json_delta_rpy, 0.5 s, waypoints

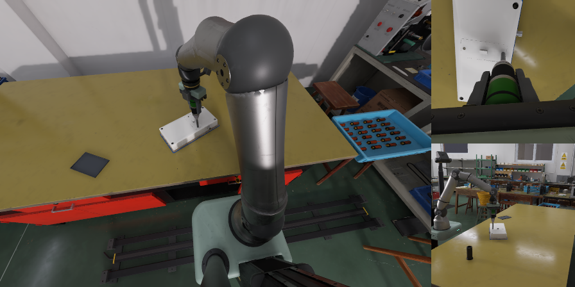R 513 151 180, 0 0 -100, -74 -67 0, 37. Base. Camera 2 138 643, 55 -9 -83, -16 -99 0

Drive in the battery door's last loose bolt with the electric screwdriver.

{"arm": {"position": {"x": -0.3, "y": 0.6, "z": 13.0}, "rotation": {"roll": 0.1, "pitch": -0.1, "yaw": 1.9}, "grip": 0.01}}
